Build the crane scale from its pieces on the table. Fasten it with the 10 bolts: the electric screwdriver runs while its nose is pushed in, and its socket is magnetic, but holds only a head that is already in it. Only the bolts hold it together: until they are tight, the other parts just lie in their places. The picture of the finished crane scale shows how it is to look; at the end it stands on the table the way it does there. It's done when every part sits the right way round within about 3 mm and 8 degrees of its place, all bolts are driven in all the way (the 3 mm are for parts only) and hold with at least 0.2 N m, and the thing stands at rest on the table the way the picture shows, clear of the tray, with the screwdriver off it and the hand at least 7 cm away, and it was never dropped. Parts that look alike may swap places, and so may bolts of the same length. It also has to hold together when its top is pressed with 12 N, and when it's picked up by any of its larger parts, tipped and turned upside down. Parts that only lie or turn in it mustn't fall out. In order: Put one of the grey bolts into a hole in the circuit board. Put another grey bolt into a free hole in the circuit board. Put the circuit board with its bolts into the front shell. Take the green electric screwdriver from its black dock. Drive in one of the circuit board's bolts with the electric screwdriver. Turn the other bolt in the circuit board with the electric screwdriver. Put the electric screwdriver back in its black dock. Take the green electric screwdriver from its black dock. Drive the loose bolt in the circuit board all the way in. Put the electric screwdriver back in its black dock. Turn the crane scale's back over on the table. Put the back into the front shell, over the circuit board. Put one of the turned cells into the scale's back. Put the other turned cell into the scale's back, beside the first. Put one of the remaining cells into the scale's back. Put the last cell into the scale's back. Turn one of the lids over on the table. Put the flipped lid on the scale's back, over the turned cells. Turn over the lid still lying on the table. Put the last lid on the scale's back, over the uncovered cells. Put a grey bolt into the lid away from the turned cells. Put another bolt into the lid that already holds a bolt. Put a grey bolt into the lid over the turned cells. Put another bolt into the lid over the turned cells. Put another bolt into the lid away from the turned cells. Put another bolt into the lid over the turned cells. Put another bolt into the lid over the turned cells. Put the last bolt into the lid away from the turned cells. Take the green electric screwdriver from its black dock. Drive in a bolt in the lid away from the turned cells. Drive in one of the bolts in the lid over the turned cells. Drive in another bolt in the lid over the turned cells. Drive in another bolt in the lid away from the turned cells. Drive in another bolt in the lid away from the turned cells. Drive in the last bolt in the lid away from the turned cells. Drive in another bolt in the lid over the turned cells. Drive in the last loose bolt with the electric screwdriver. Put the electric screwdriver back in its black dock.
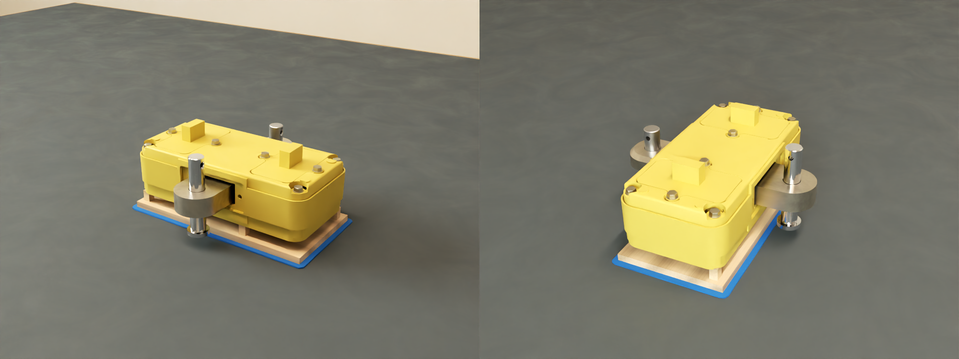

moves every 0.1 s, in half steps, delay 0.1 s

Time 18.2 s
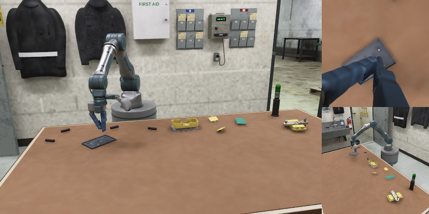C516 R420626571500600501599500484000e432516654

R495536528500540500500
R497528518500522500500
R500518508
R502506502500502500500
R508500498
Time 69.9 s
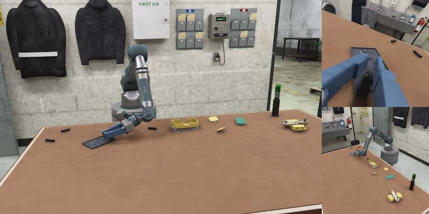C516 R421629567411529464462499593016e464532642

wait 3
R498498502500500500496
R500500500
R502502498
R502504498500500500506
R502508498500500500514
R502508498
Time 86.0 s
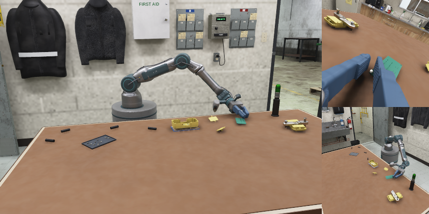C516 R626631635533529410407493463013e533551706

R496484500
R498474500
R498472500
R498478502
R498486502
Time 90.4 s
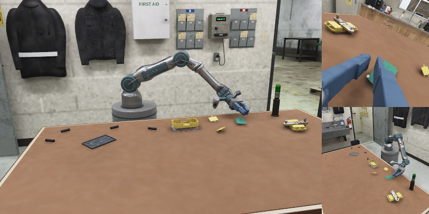C516 R626626635533529410407493463013e531547706

R490466495502502498500
R476458491504508498500
R455458482508516496500
R431472476510526495500
R411484469514534493504
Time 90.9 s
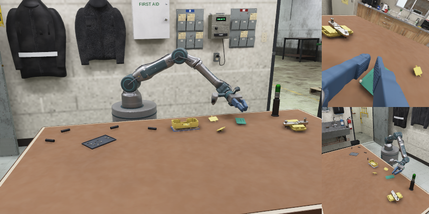C516 R621618633529531409405495468013e528541706

R402494467516538493500
R394498465516540491500
R392502466516540491500
R392502466516540491500
R396502467516540491500
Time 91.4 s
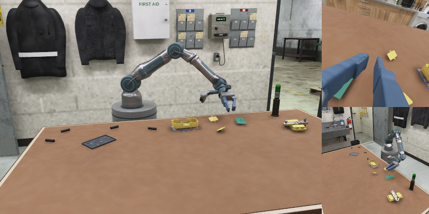C516 R596617624502542409400505500017e521532702

R396500467516540491500
R395500469516540491500
R393500469517540489500
R396500467515538487500
R396502467515538487500
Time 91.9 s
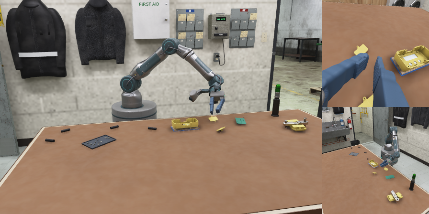C516 R572618617479554419406511532017e513525695

R397502469513538487500
R397500469513540485500
R397498469513538485500
R400494467513538487500
R399496469513538487500
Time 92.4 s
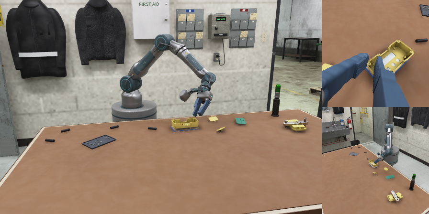C516 R542619607461569439427517566017e502518686

R399498471513538485500
R397500473511536483500
R397500473509536482500
R399500475507536482500
R403498475507538482500
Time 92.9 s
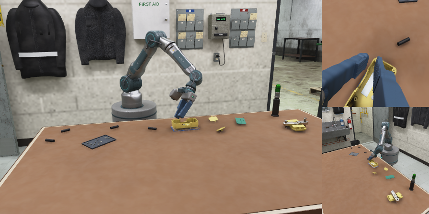C516 R516619599455580461456518588017e488513678

R405500475507536480500
R405500473507536480500
R403498473507536482500
R403498471507536482500
R401498471505536480500
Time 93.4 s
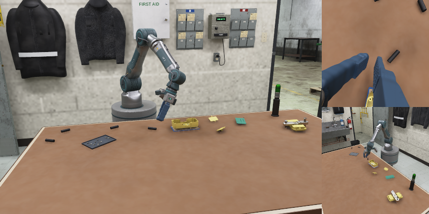C516 R491620592460590481490516598017e474509671

R401500469503536480500
R405498469501536480500
R409498471501536480500
R409496471499536480500
R407498469499534480500
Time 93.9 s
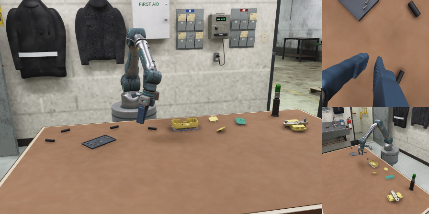C516 R466620583474596496525511596017e459509664

R408498467499534480500
R410500465499534480500
R412504463497534480500
R422510466497530484500
R437516477499524488500
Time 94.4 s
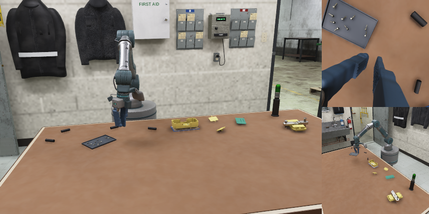C516 R443621574492600501556503583017e444512658

R459520488498516492500
R476518495498508494500
R490512499498504498500
hold
hold
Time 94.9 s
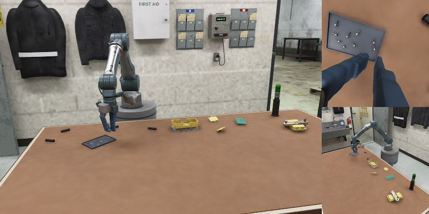C516 R433626570500600501566499575017e437516654

hold
hold
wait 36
R498498500500500500496
R492500496500498500500
R481502487500494500491
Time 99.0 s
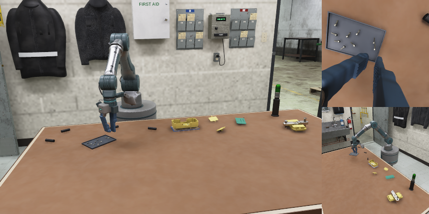C516 R433626570500600501566500575012e437516653

R463506474500490500500
R448512463500486500493
R440518457500486500500
R444524459500486500500
R459526470498490500500
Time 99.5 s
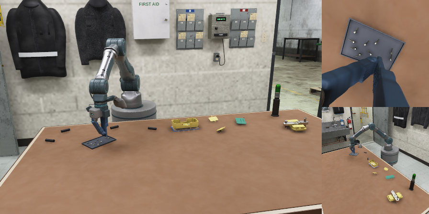C516 R422630561500600501558499581000e433523647

R477524485498494502500
R490516497
R500508502
R504502506
R507498510
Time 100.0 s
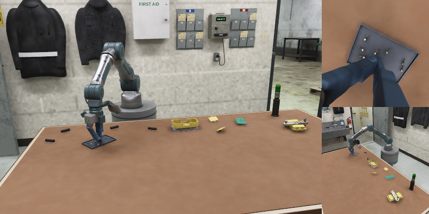C516 R418635558500600501555500584000e430528642

R509496514
R509496516
R507494514
R505492510
R502486504
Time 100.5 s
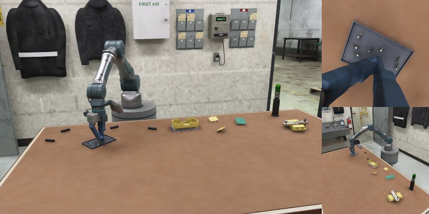C516 R420635561499600501555500584000e431526644

R498482502
R498482502
R500486502
hold
hold
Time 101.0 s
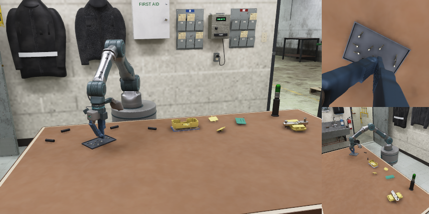C516 R420632561499600501555500584000e431524645

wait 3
R498496502
R498492502500506500500
R498486502500514500500
R496482504500532500500
R494480506500550500514
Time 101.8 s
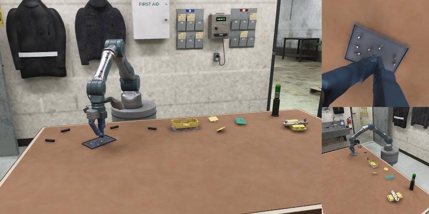C516 R420630561499600501559500581000e431524646

R494484508498568500507
R494490508498580500500
R492496508500586500500
R492496508500586500507
R492496508498584500500
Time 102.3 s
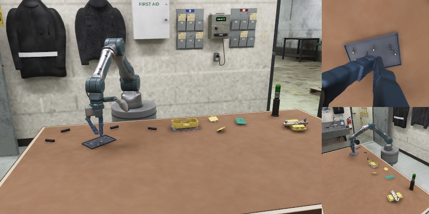C516 R418628562499600501597500524004e431523647

R494494506498584500500
R494494506500584498500
R494494506500582498508
R492494506498582500500
R494492506498584500500
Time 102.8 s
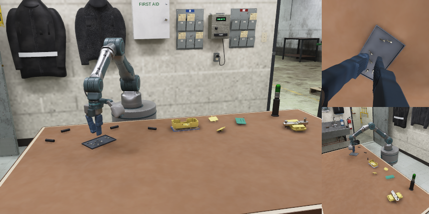C516 R417627563500600501586500450017e430522648

R494492508500584500500
R494494508500582500500
R494494508500582500500
R492494508500584500500
R492494508500584500500
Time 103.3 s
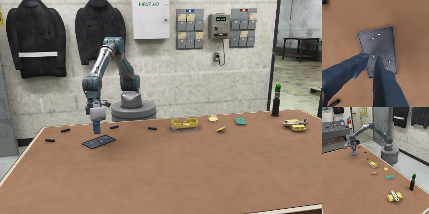C516 R415626564501600501528501404017e429521649

R492494508498584500500
R494494508498582502500
R494494508500582502500
R494496506500578500500
R494496506500570500500
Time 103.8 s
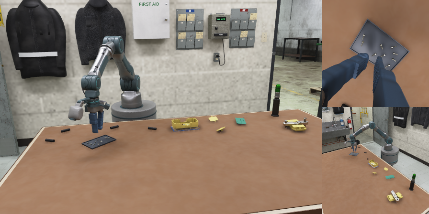C516 R413625565500600500453501412017e428520650

R496496506500550500500
R498496504500532500500
R498496502500516500500
hold
hold
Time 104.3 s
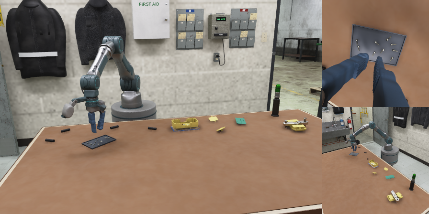C516 R412625565501600500426501433017e428519651

hold
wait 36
R500498502500500500495
R506502496500496500500
R514508491500490500487
R525520483500482500500
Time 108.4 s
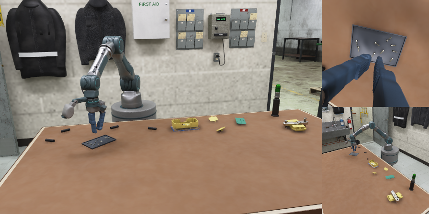C516 R413625565501600501428501431002e428520650

R531530478500476500500
R529536477500478500500
R523534483498484500500
R514524491498490500500
R506514498
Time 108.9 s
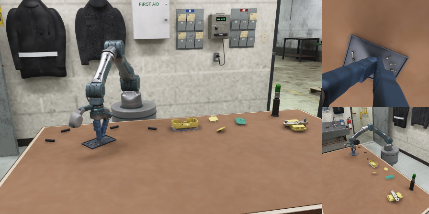C516 R419633560500600501440501420000e430526645

R502506506
R503502512
R507498514
R507498512
R505494510
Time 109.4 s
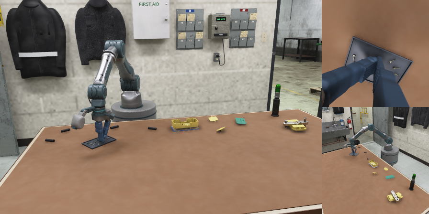C516 R421636561500600500441500419000e431525645

R502492508
R500486506
R498482504
R498482502
R500486500
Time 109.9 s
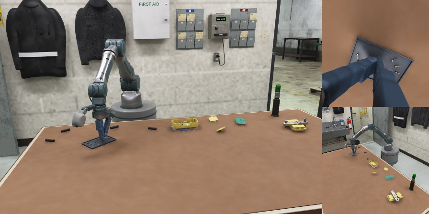C516 R421633562500600500441500419000e432524646

R500492500
hold
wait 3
R500496502500500500514
R496490504500504500507
R488484507500510500513
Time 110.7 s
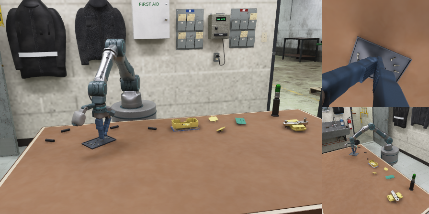C516 R421632562500600501441501419000e432523646

R475474515500524500500
R463470520500536500515
R461472520500538500500
R467480518500530500500
R479488511500518500500
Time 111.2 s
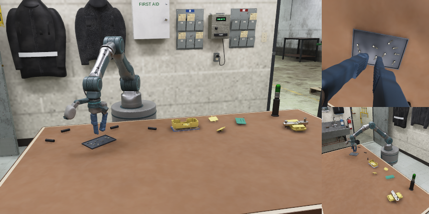C516 R414626566500600501423501437017e429520650

hold
hold
hold
hold
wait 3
B500505500
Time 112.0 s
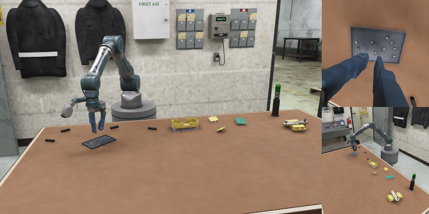C516 R412625566500600501420501441017e428519651

B499518500
B498533500
B498546500
B498555500
B497559500
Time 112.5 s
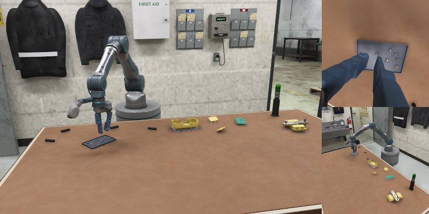C516 R423625563501600500420501440017e439519647

B497557500
B498549501
B499537501
B499522500
hold
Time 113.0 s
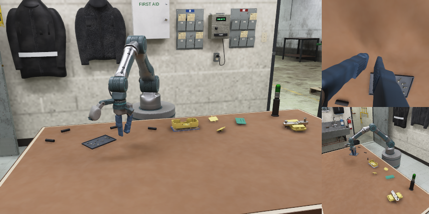C516 R449626554500600501420500440017e465519639

hold
hold
hold
hold
hold
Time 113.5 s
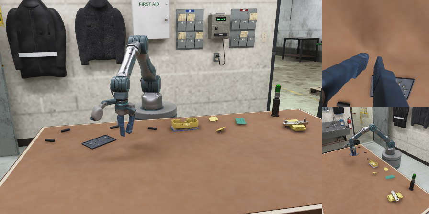C516 R451625554500600501420501440017e466519638

hold
hold
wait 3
R494498504
R484496507500502500500
R467496514
